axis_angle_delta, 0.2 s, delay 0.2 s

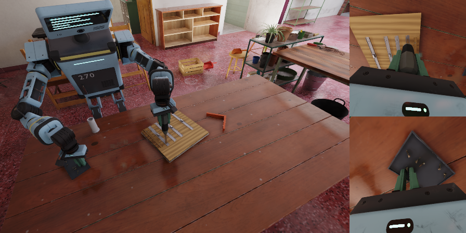R 600 -178 15, 0 0 -100, -29 -96 0, 10. L 667 275 187, 0 0 -100, 1 -100 0, 34. Base. Camera 1260 88 766, -70 29 -66, 40 91 -3

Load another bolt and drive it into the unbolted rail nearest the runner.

right position: 0.0 0.0 0.0; gripper: 0.0
left position: 0.0 0.0 -0.4; rotation: -0.63 0.76 -0.13 0.1; gripper: 0.0
base: 0.0 0.0 0.0
